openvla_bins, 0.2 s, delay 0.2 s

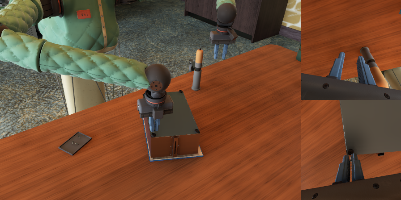R 14 96 973, -3 78 62, 97 -13 21, 6. L 335 -212 1332, 0 82 57, -100 4 -6, 28. Camera 791, 0 -82 -57

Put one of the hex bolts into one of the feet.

128 128 128 128 128 128 9 128 128 128 128 128 128 66
